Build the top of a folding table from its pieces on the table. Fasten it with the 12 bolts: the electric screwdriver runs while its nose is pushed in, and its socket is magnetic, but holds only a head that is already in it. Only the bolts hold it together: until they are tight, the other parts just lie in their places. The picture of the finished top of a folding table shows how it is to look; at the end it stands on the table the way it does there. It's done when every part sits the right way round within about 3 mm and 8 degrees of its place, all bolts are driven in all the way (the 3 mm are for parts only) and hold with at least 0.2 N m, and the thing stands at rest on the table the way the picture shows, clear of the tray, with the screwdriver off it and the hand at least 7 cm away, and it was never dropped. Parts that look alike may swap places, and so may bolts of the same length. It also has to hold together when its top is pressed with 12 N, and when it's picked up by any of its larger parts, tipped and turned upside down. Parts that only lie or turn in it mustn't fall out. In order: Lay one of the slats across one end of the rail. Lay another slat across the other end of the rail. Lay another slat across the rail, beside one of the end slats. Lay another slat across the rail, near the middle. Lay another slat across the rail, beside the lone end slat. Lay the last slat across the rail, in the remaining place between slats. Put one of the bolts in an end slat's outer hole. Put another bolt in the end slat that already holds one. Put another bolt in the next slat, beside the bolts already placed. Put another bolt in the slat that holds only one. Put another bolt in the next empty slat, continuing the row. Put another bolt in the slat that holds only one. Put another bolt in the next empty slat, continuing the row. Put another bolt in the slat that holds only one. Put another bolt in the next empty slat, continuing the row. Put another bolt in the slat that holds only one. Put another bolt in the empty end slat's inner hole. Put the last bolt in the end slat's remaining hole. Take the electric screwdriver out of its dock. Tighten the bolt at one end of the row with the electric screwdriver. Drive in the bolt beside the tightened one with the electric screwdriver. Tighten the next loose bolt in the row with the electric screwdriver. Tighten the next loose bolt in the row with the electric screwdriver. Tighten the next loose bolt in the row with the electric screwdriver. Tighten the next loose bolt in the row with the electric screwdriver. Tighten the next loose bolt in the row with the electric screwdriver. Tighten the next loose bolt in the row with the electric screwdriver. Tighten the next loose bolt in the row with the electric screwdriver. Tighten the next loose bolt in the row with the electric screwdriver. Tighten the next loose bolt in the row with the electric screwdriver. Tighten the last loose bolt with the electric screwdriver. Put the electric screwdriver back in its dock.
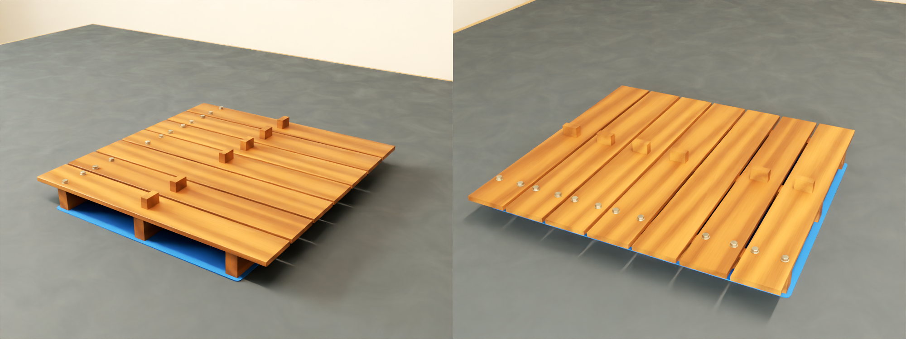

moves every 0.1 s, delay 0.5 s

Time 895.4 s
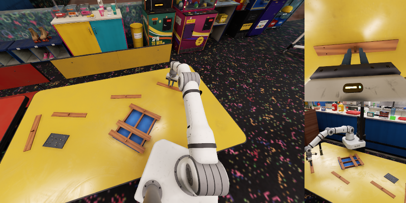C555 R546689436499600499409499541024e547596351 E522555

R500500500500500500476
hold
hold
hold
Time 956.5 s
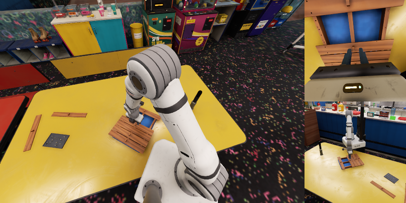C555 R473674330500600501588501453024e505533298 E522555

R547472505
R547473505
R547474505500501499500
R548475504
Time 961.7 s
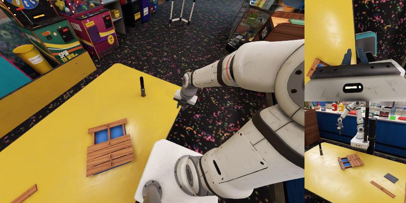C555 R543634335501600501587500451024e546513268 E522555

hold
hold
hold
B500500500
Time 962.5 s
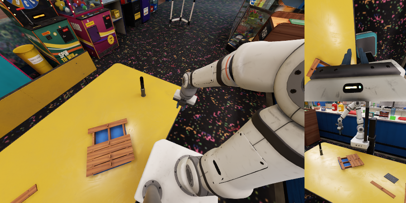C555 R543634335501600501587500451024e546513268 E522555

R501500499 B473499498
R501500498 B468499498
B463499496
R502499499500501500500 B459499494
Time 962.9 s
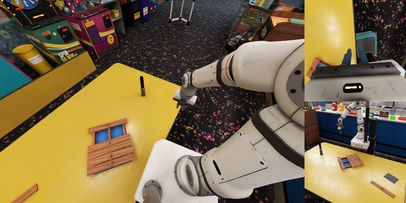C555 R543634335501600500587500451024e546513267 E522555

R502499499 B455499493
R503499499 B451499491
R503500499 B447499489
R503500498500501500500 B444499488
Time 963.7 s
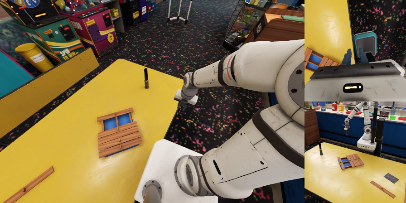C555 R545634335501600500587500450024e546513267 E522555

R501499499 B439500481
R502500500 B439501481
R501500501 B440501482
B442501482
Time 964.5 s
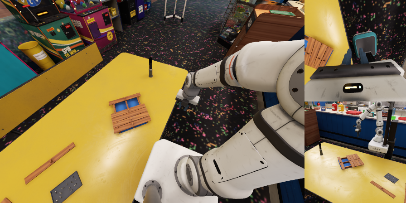C554 R547634335500600500586500449024e547513268 E522555

R497500500 B459502489
R497501501500499500500 B463502491
R496500501 B468502493
R495500501500499500500 B473502495
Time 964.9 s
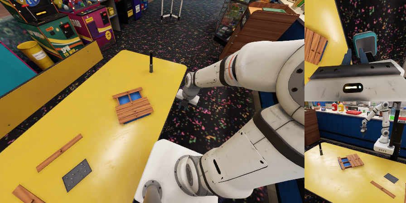C554 R546634335500600500586500449024e547513268 E522555

R496500502500499500500 B479502498
R497501502500499500500 B485502500
R497500501500499500500 B491502501
R498500500
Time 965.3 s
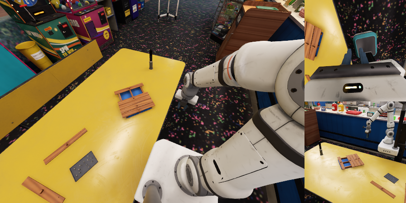C554 R545634335501600500586500449024e547513268 E522555

R499500500
hold
R499500500
hold
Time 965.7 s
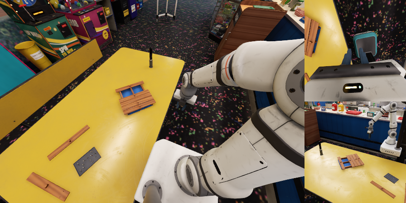C554 R543634336501600501587500451024e546513268 E522555

hold
hold
hold
hold
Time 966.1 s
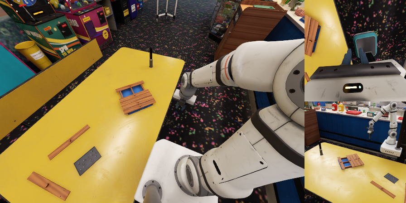C554 R542634335501600501587500451024e546513268 E522555

hold
B500500500
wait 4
B501500503
R497500500500499500500 B503500510
R493500500500498500500 B505500521
R487500500500496500500 B507500533
R483500500500495500500 B510501545
R482500500500495500500 B513501557
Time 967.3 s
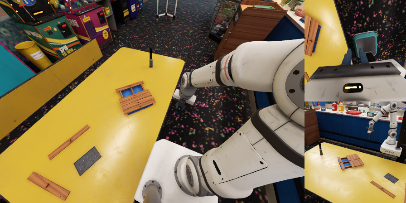C554 R542634335501600501587500451024e546513268 E522555

R482500499500495500500 B515501566
R483500498500495500500 B518502577
R483500497500495500500 B520503587
R483501499500495500500 B521503592
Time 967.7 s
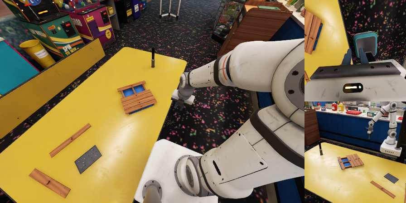C554 R539634335501600501589500454024e545513269 E522555

R488500499500496501500 B521502598
R490498495500497501500 B524505602
R490501501500498500500 B527507600
R495503505 B522502595
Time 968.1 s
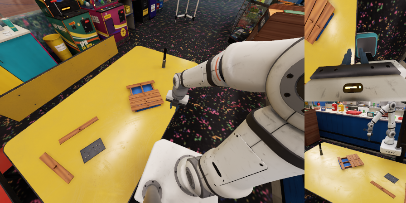C554 R531633335501600501592499461024e543513270 E522555

R504497494 B521502602
R501497496 B523509594
R496504510499501500500 B521506587
R506501502499502500500 B519503584
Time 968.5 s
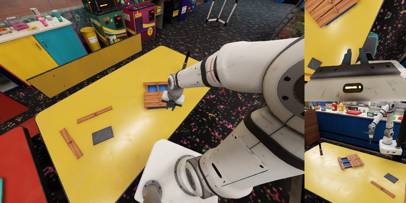C555 R526633334501600501594500466024e543513270 E522555

R510496493 B521507581
R503502506500502500500 B520509573
R507503506500503500500 B515504562
R515496494501504501500 B514506560
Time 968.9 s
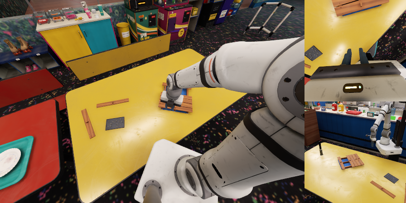C555 R526634333501600500594499466024e544513267 E522555

R511500502500504500500 B514510546
R507503508499504499500 B511508538
R514499500500504500500 B508507531
R514498498501504500500 B507509521
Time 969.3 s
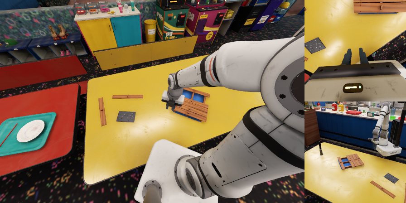C555 R528634334501600500593499463024e544513267 E522555

R511502505500504500500 B504509513
R513500502500504500500
R513498498500504500500
R508499499
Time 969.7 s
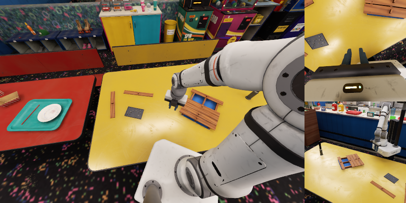C554 R532634336501600500591500458024e544513270 E522555

R504501501
R502500500500501500500
hold
R500500500
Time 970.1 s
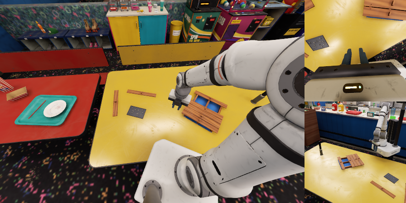C554 R538633336500600501588500453024e545513269 E522555

hold
hold
hold
B500500500
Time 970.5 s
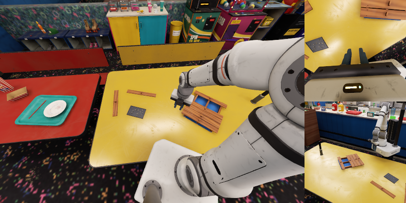C554 R540634336500600500587500451024e545513269 E522555

hold
hold
hold
hold
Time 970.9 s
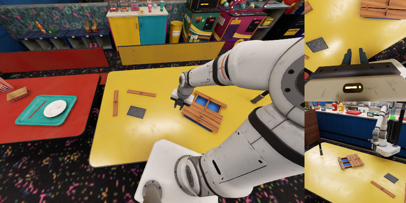C555 R540634336500600500587500451024e546513269 E522555

hold
hold
hold
hold
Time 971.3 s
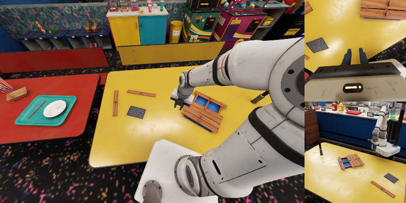C554 R540634336500600500587500451024e546513269 E522555

hold
hold
hold
hold
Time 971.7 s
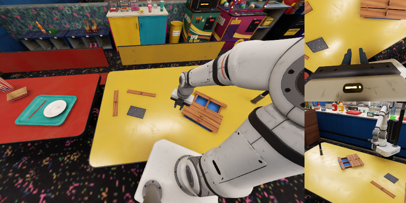C554 R540634336500600500587500451024e546513269 E522555

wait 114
R500498500
R500496500
R500490500
R498485501
R490483504500502500500
R480486508500505500500
R467494514500507500500
R457501518500509500500
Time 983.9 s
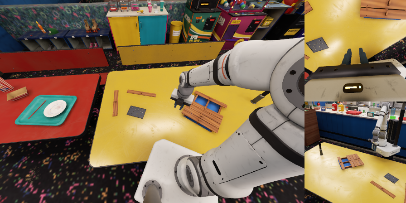C555 R540633336500600500587500451024e546513267 E522555

R451506520500510500500
R450509520500511501500
R450512520500511501500
R450515520500511501500
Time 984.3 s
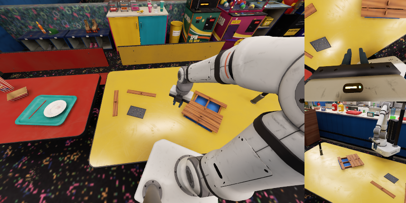C554 R534626339501600501585500447024e544513267 E522555

R450517521500511500500
R450517521500511501500
R451517521501510501500
R452516521501510501500
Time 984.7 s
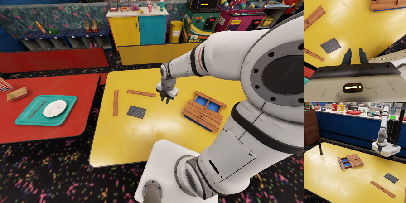C554 R515629346501600500576500435024e537516279 E522555

R451518520500510501500
R450519519500511501500
R451520518500511500500
R452519517501510500500
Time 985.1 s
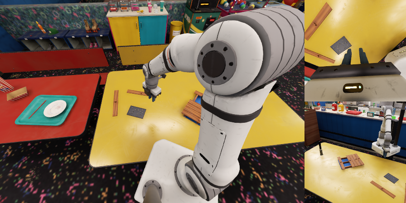C555 R494636355501600500565499424024e526522292 E522555

R452521518501510501500
R451522519500510501500
R451523518500510501500
R451523517500510501500
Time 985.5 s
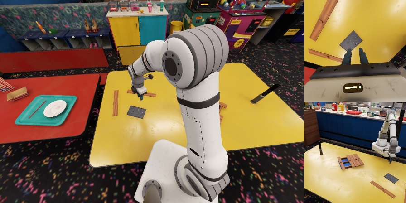C555 R474643363500600500553499415024e513532302 E522555

R453523517501510501500
R455524518501510500500
R455526518500510500500
R455528519500510501500
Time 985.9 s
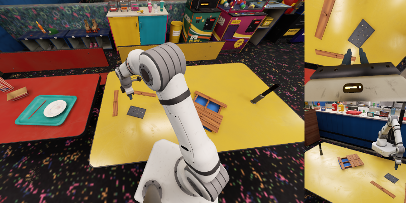C555 R454652370501600499541499409024e500546311 E522555

R459530518501509501500
R464531516501508501500
R475527511501505501500
R485521507500503501500
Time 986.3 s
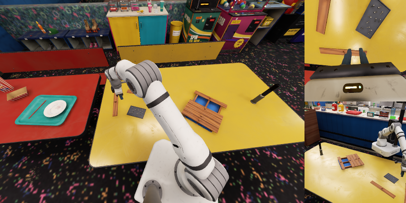C555 R434661377501600500527499404024e487565317 E522555

R493512504
R498507502
hold
R500500500
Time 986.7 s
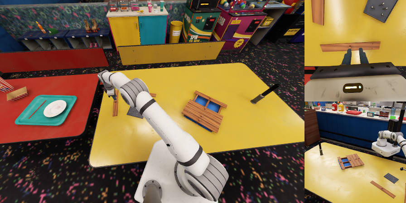C555 R418673384500600500515500401024e479588322 E522555

hold
hold
hold
hold
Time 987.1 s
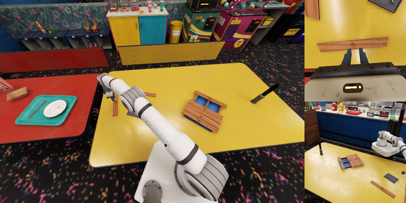C555 R415678385500600499514499401024e478594322 E522555

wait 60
R500501500
R500505501
R499511503
R498520507500500499500
R497524508
R498524506
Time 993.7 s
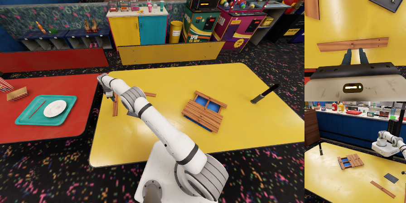C555 R415678385499600500514500401024e478594322 E522555

R499518503
R500513500
R500508499
R500504499
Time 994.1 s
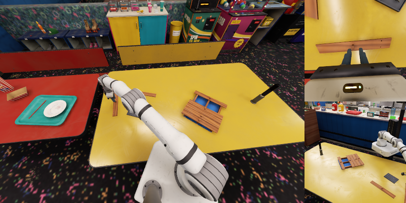C554 R415684387500600499514499401024e477605324 E522555

R499501500
R499500500500500500476
hold
hold
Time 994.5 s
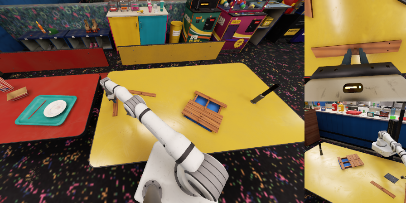C555 R414691388500600499514499401024e477612324 E522555

R500500500
hold
hold
hold
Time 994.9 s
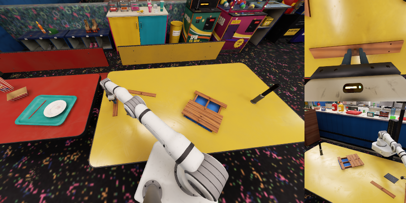C555 R414692388500600499514499401024e477613324 E522555

hold
hold
hold
hold
